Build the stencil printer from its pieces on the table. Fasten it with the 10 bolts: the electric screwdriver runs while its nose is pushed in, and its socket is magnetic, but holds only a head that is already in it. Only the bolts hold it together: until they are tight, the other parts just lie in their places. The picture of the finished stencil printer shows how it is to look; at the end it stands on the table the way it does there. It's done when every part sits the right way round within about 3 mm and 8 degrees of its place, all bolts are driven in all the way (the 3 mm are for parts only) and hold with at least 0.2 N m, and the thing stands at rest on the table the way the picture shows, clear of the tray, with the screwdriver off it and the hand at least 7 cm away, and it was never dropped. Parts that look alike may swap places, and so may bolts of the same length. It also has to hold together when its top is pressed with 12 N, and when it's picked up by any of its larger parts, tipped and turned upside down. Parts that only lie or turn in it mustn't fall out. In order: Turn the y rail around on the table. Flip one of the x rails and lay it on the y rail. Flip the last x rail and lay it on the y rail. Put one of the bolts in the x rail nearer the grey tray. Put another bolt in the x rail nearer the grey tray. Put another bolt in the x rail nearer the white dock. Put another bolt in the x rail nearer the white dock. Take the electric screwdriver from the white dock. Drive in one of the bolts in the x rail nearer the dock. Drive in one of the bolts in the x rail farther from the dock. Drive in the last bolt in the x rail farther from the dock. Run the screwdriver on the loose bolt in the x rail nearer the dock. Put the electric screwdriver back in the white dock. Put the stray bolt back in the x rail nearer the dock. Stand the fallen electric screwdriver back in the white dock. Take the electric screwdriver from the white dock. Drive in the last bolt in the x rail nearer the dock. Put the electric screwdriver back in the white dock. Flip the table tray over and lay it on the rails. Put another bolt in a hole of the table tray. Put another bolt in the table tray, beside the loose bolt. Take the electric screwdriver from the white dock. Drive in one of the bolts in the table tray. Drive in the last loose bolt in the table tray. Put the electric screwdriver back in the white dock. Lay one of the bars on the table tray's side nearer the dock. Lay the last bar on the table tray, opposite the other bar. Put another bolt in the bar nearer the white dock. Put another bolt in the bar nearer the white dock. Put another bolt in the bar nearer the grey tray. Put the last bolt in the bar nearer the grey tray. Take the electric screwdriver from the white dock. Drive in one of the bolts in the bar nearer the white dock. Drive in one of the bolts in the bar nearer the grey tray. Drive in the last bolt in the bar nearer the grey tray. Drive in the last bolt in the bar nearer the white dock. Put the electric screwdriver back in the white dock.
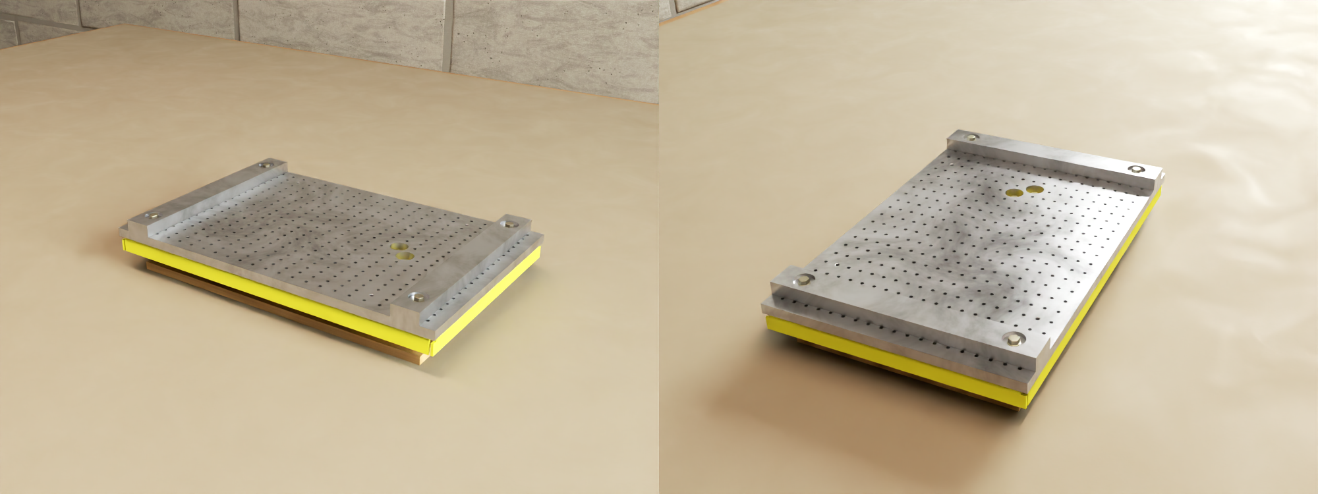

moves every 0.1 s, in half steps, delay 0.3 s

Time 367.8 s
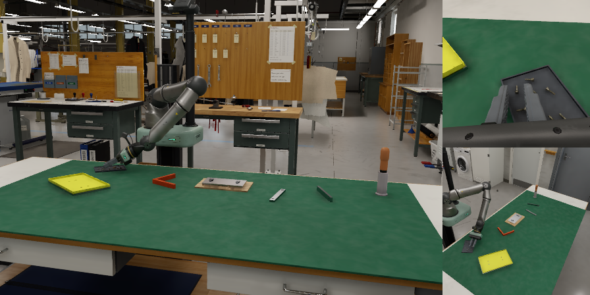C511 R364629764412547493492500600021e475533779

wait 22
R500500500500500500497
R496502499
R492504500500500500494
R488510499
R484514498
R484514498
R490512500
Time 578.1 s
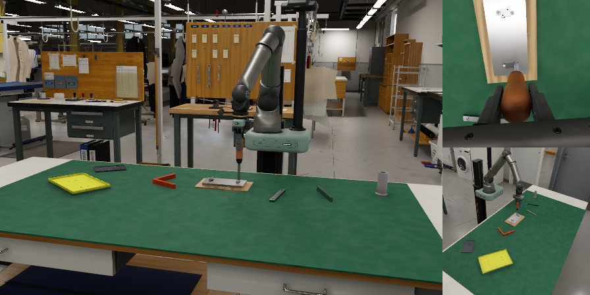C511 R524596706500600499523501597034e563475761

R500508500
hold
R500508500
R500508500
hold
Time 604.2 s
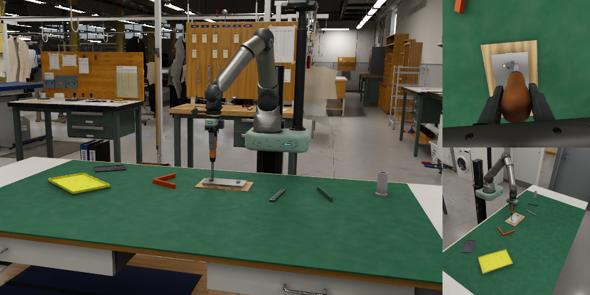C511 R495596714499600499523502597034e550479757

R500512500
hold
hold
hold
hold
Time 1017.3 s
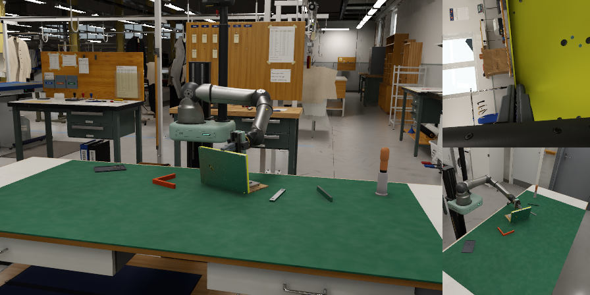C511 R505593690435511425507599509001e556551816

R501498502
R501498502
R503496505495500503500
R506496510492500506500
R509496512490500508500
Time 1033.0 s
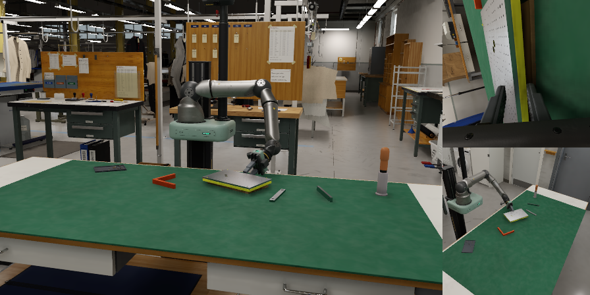C511 R532628722441542431526591532028e557538824

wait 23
R500500500500500500493
hold
R500498500500500500493
hold
R500500500500500500493
hold
hold
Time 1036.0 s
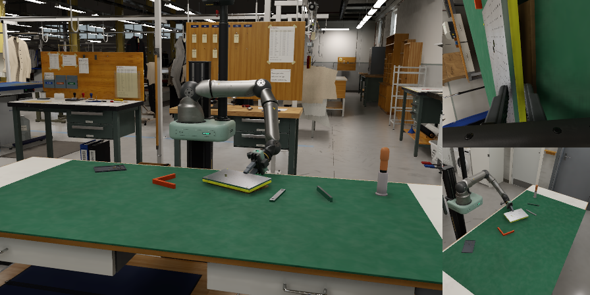C511 R532628722441542431526591532021e557538824

hold
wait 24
R502502500500502498500
R503502503
R505502503
hold
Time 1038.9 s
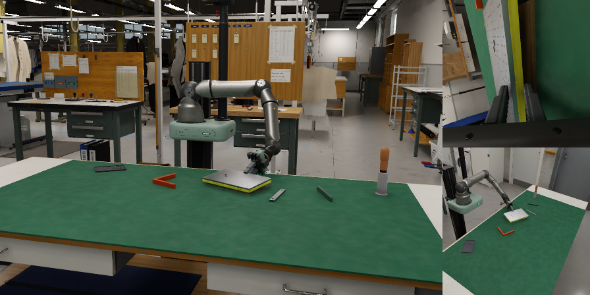C511 R532628722441541431526591532021e557538824

R506502501501502496500
hold
R505500503500502498500
hold
R503502503
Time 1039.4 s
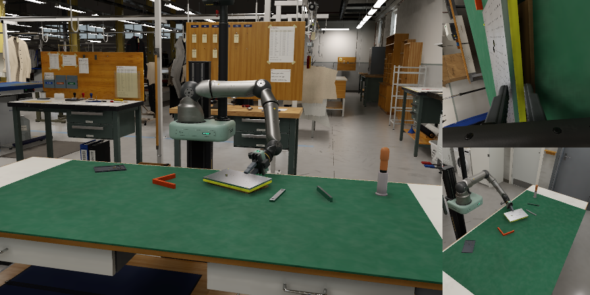C511 R533628722440541431526591532021e557538824

R504504501
R504506501
R502506500
R502506500
R502506500
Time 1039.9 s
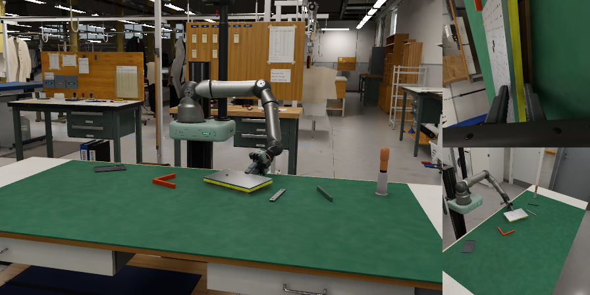C511 R534628722439541432526591531021e557538823

hold
hold
hold
hold
hold
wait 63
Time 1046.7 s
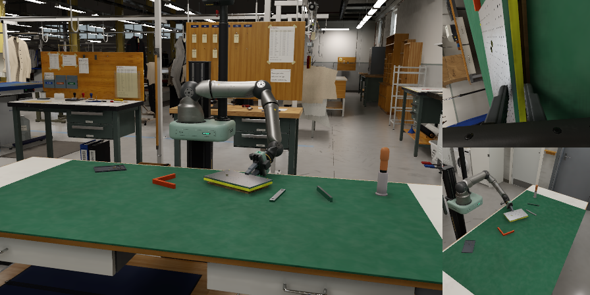C511 R534629723439541432526591531021e557539823

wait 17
R502500500
hold
R503502503
hold
hold
hold
hold
hold
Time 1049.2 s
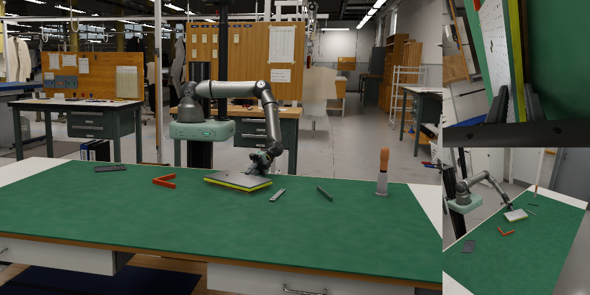C511 R534629723439541432526591531021e557539823

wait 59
R502502500
hold
hold
hold
hold
hold
hold
hold
R502502500503500497514
R502502500503500497505
R502502500500500498500
hold
hold
hold
R500498500
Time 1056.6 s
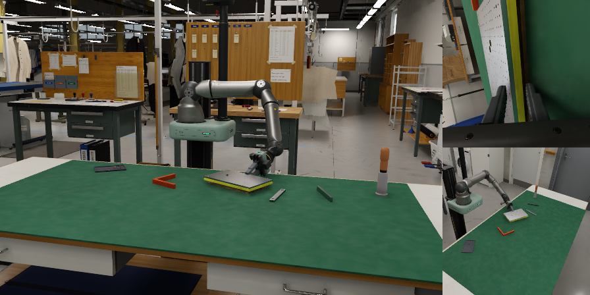C511 R534630723440542432527591532026e557539823

hold
hold
R503500503
R506498508
R511494513
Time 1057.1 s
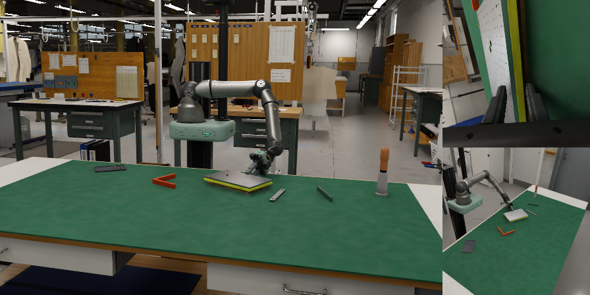C511 R534629723440542432527591532026e557538823

R515492516
R515488516505500495500
R515484516511500490500
R511480513515502487500
R508482510521500482500
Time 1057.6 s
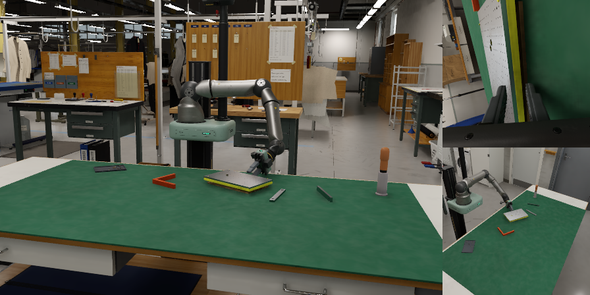C511 R536629725440542432527591532026e557537825

R503482505523500479500
R501484502526500477500
R500486500528500476500
R496488499526500475500
R497488497526500477500
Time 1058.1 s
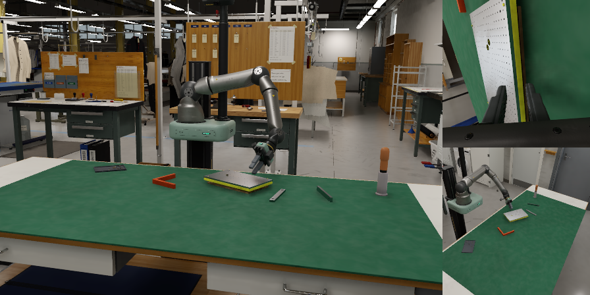C511 R539624729447561440540580546026e553519820

R497490495526500477500
R495490495526502475500
R497490495528500476500
R497492495525500479500
R497492495521500482500
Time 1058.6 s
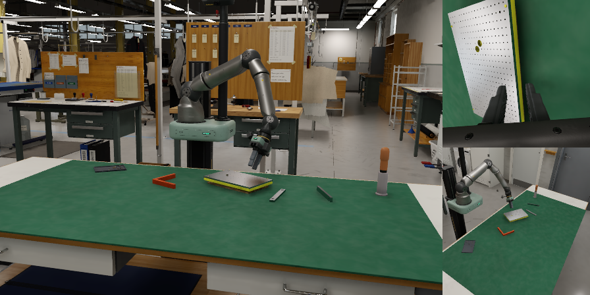C511 R539620728462582457553558562026e539499803

R499492498516500485500
R499494498511500490500
R500498498505500495500
hold
R500500500
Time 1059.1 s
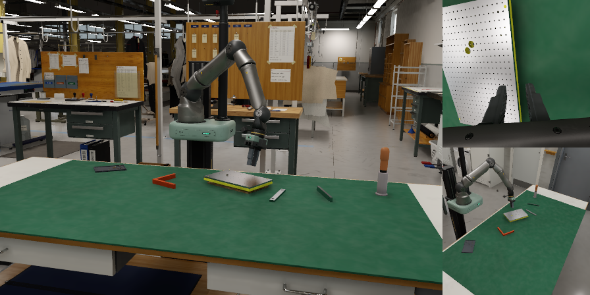C511 R538618727481596478563530572026e520490787

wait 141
R493500503502500500500
R486500507501500502500
R473500512503500505500
R461498516504498507500
R444498520506498510500
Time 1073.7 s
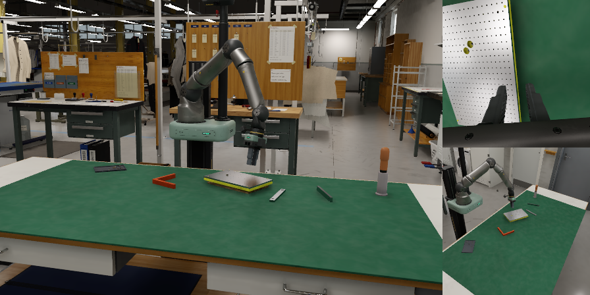C511 R537617727482596481563526573026e518489785

R430498525509498512503
R417500528511498515500
R409498530511498515496
R408496532510496517500
R408496532512498517500
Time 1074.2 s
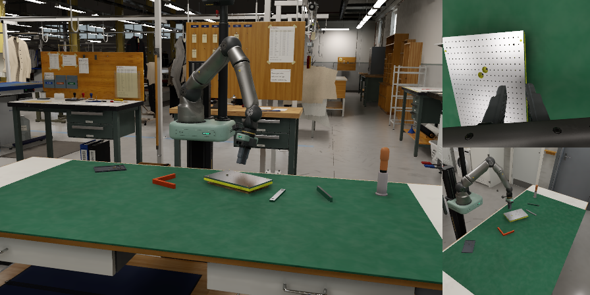C511 R524617732475596485560527575029e515486786

R410498534513498515500
R408500534513498515500
R408500532512498517500
R411500530512498517503
R412502533513498515500
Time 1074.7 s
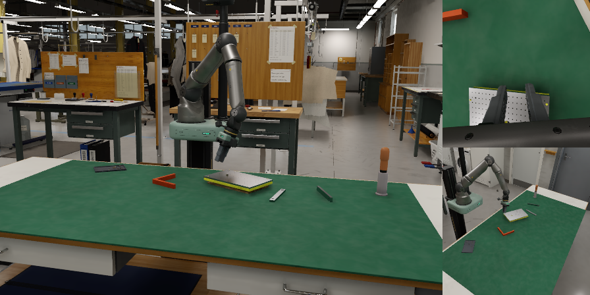C511 R499617740461592495554527580025e509482785

R412502535513498515495
R410500534513498515500
R412500533515498516500
R410498532515498516500
R406498531513498515500
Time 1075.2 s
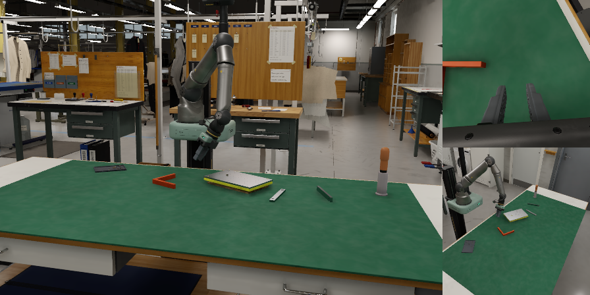C511 R473617750448585504548525584023e506483782

R408498532513498513500
R411498530513500513503e497524477
R410498532513500515500
R412498535515498516497
R410498534515498514500
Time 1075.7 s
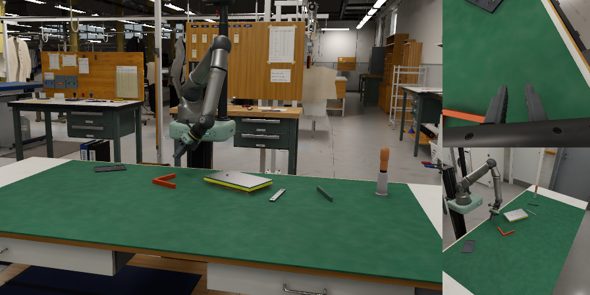C511 R448617759436576514543520588023e503487776

R410500534515500514500
R409500536515500514500
R407498536515500514500
R408498534513500513500
R410500532513498513500
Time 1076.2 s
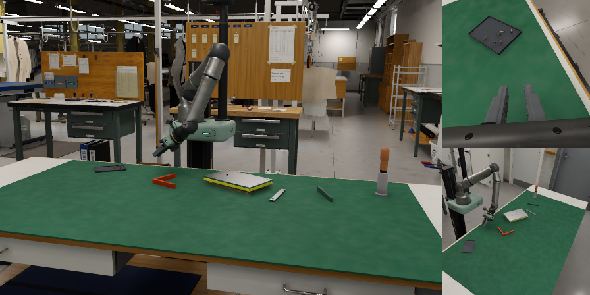C511 R422617768427564524540513591021e501497768

R414502533516500512503
R418508532514500511500
R428518526512500511496
R440526521510500509500
R454532514507500506500
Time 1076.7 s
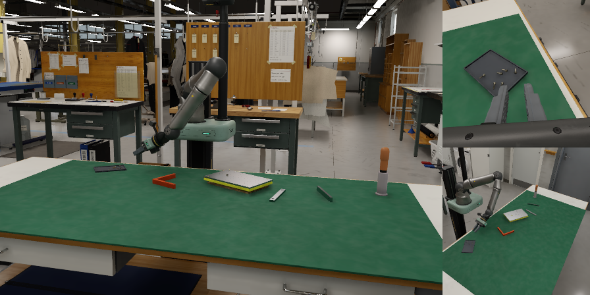C511 R397617778420550532539505592024e496513757

R467534511503500505500
R482532506501500502500
R491528504
R496520501
R498514500
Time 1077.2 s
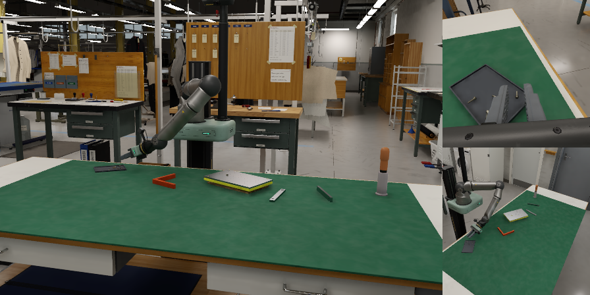C511 R381624783416541536540500592020e491533750

R500508500
hold
hold
hold
hold
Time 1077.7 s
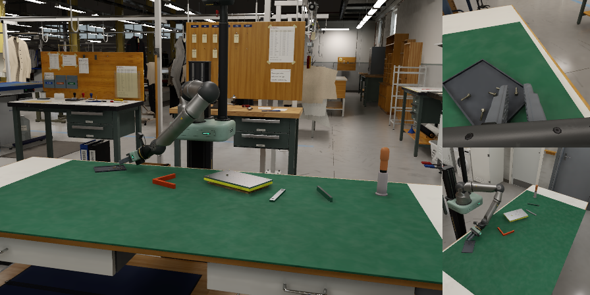C511 R380629784416541536540500592020e490538750

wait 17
R500500500500500500497
R498502501500500500507
R493506503500502500495
R488510505
R486514507500504500500
R489514504
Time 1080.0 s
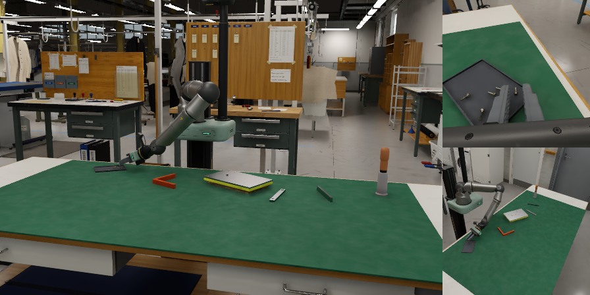C511 R379629784416541536540500592017e490539749

R492512500
R496508501
R498506501500500500503
R500504500
R502504500500500500495
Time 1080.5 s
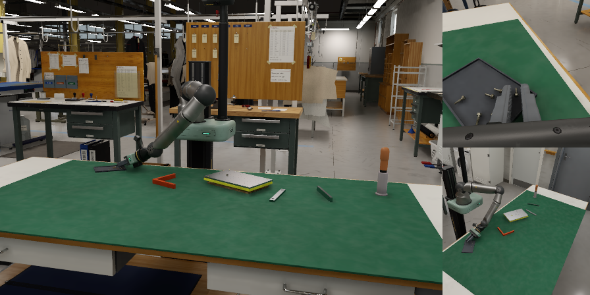C511 R377633785417541538542500591012e486542748

hold
R500504498
hold
hold
hold
hold
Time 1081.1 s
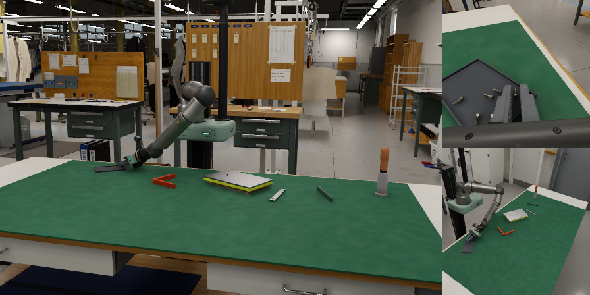C511 R376633785417540539542500591010e485543748

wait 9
R500502498
hold
R500500498
hold
hold
hold
hold
hold
hold
R500500500500500500489
hold
hold
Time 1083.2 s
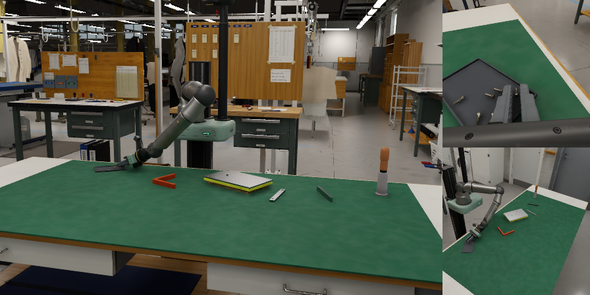C511 R377633785417541538542500591010e485542748

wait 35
R500496500
R502488499
R507478497499500498500
R509466496497500495500
R516454492493502494500
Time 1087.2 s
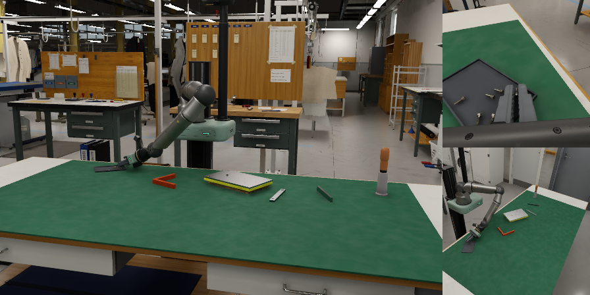C511 R377632785417541538542500591006e485542748

R528450486492502492500
R540450481488502489500
R551454475485502486500
R560462471483502484500
R569472467484504482500
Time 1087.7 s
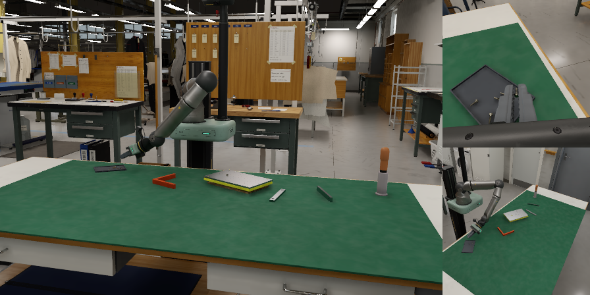C511 R382621782420548536542502591006e487526750

R577484463484504482500
R583492462484504482500
R587498461482504481500
R587500461482506479500
R587500461484506480500
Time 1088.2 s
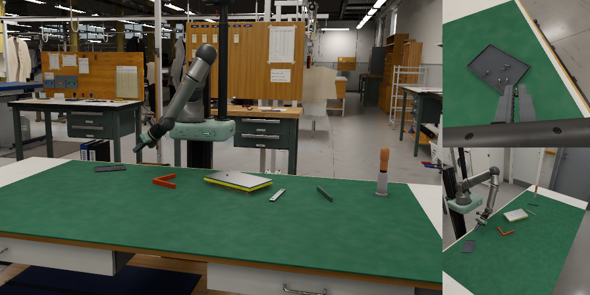C511 R401613773430565529546510588006e486497761

R585500461484506480500
R588502459484506480500
R588502459484506480500
R590500459484506480500
R588500457484506480500
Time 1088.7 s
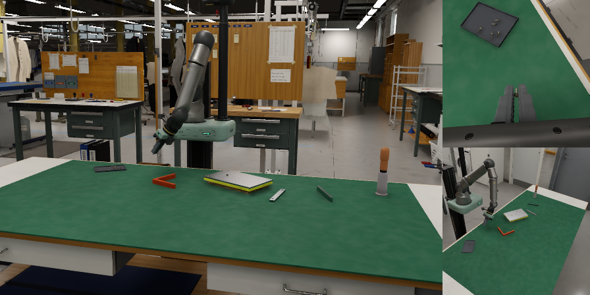C511 R426612762445581520552515584006e483481772

R584500458485506478500
R583500460485506478500
R584498458485506478500
R586500457487506478500
R589502455487506478500
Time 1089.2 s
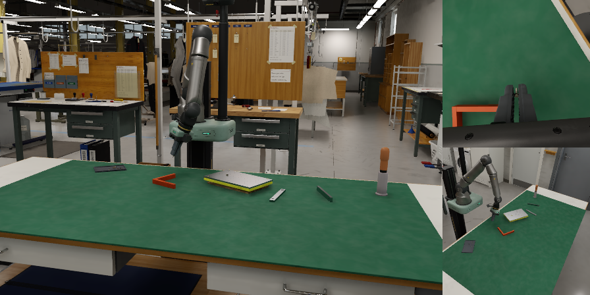C511 R450612751463592510560516578006e481474779

R591502456487508478500
R588502459487508478500
R586502459487506476500
R586500459487506476500
R584502458487506476500
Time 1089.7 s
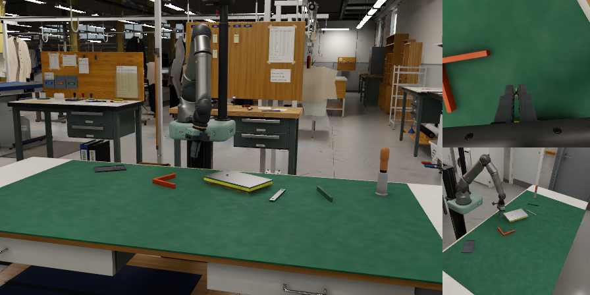C511 R475612739482598499568513572006e480473780

R583506460489506479500
R579510463490506479500
R568518471492506482500
R551526477493504486500
R538530480495502488500
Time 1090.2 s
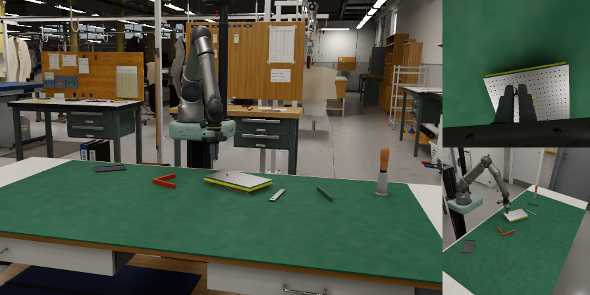C511 R499613727503599488574506567006e479475777

R524532487496502493500
R510530494
R504524499
R500516500500500498500
R498510500
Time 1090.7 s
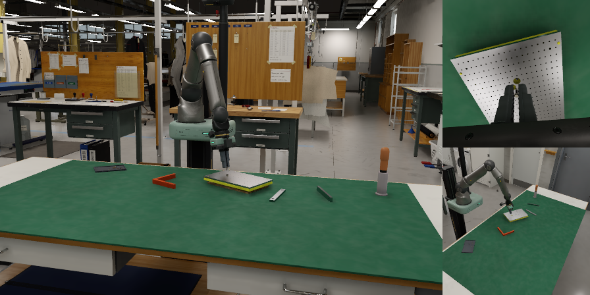C511 R510620722513598483577501564006e481483770

hold
hold
R500500500
hold
hold
hold
